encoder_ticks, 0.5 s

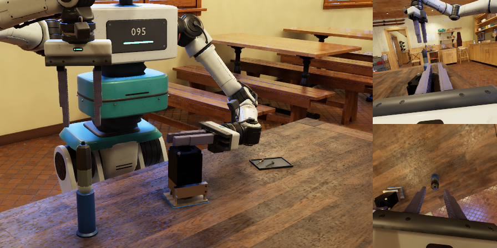R joints 108 50 -91 81 -81 104 -124, 511 -332 1024, 0 0 -100, -42 -91 0, 52. L joints 30 29 -47 88 -42 51 -94, 442 -56 914, 0 -100 9, -100 0 2, 18. Torso joints 320. Base. Camera 1440 -697 1311, -79 54 -29, 56 83 2
3271,2621,1010,2970,1128,3228,640,52,2384,2377,1508,3046,1565,2633,982,18,320,0,0,2048

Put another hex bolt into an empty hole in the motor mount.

3271,2621,1010,2970,1128,3228,640,52,2405,2395,1500,3068,1565,2626,1032,18,320,0,0,2048
